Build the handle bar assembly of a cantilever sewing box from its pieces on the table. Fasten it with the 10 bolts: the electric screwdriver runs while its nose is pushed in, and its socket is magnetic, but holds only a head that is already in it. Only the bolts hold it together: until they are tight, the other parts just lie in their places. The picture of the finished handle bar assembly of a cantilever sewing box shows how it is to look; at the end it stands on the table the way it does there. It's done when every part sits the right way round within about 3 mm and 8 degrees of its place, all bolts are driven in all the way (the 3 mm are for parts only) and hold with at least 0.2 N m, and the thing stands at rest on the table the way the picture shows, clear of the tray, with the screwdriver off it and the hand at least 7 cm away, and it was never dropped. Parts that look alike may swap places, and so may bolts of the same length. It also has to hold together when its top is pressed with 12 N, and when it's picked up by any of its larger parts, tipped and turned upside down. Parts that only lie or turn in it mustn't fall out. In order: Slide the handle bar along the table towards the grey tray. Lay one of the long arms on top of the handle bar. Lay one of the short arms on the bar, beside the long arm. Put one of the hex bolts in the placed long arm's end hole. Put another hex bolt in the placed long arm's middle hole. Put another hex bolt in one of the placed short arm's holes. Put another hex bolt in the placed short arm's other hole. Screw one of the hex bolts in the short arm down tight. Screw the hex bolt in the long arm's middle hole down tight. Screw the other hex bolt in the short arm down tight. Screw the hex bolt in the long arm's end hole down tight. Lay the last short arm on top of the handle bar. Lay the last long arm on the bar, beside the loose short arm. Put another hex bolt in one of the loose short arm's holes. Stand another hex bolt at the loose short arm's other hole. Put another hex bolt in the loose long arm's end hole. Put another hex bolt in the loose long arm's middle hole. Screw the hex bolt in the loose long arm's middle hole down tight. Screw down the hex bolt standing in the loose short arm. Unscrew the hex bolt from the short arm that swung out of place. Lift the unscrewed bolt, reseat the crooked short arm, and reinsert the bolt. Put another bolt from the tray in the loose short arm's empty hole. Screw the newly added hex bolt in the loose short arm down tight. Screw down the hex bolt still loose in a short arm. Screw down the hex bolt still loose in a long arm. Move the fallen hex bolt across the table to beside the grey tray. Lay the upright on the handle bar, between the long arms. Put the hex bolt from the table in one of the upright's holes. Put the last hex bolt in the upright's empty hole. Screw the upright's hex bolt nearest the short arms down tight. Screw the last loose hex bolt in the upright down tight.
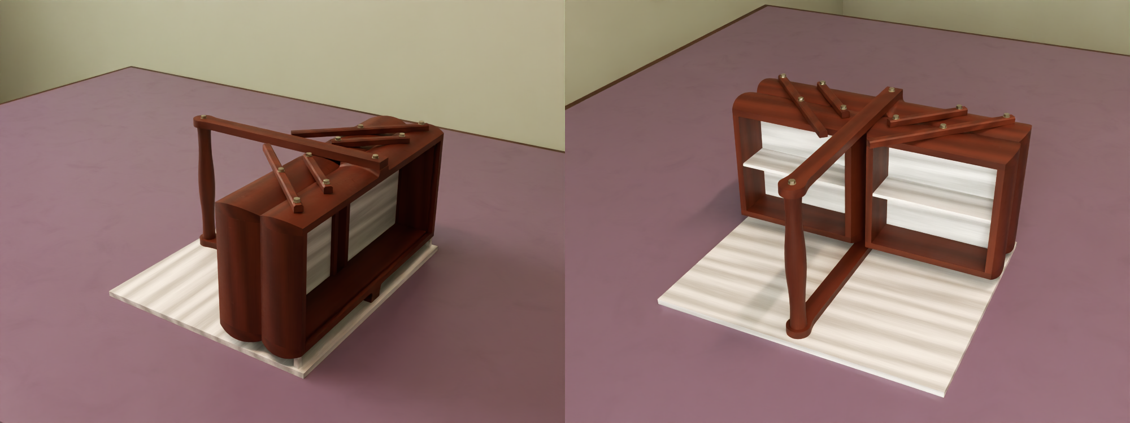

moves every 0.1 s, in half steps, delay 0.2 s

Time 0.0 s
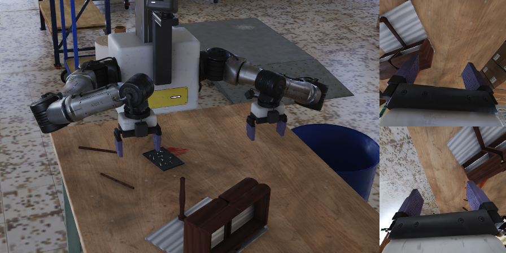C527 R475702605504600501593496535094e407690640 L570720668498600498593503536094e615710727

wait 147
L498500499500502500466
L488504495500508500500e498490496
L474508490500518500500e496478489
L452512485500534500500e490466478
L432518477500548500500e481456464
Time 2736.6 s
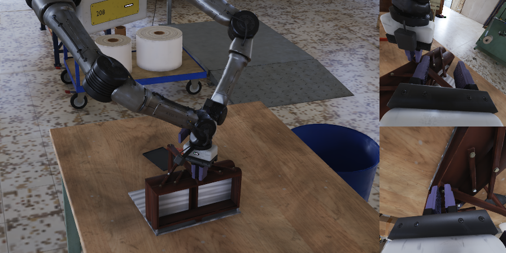C527 R516747646497600502411496546012e449657629 L499728675459506409409488540054e553663760

L426468557480458523500e463562545
L442472563490450518500e460560548
L455482569501444514500e458558551
L464492575515442510500e455556554
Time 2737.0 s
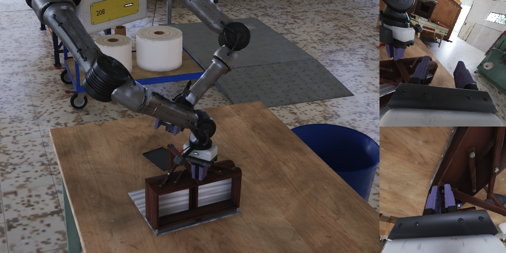C527 R516747646497600502411496546012e449657629 L484721688491491401403477511054e545676769

L470500580529444504500e454550555
L474508584540452500500
L474512584544460499500e455536551
L474514584548468497500
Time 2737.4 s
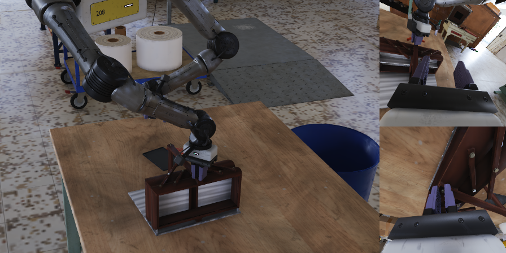C527 R516747646497600502411496546012e449657629 L478721703526511404407476472054e536687782

L472512577548478497500
L475510568542486497500
L479506557535490499500
L486504541527494500500
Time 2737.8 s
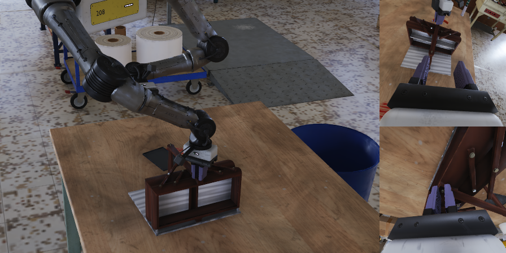C527 R516747647497600502411496546012e449657629 L472724722544544422414494449054e528692791

L491502522517498499500
L498500509
hold
L500500500
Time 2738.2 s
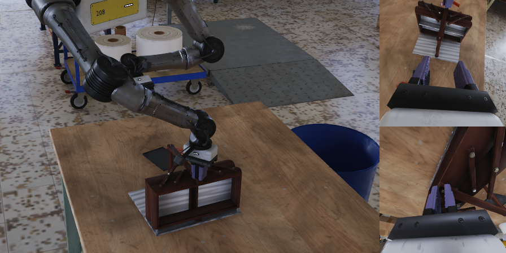C527 R516747646497600502411496546012e449657629 L470724727546552428415500447054e525693794

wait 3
R500496500
R500484500
R496476507500490500506
R485480532500462500500
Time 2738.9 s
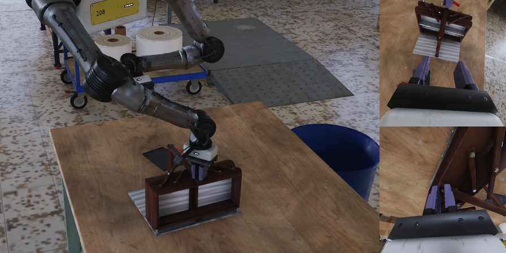C527 R516747647497600502411496546012e448656628 L470724727546552427415500447054e525693794

R472490558500432500500
R464496577500410500500
R460500585500400500500e511486499
R458500591502396501500
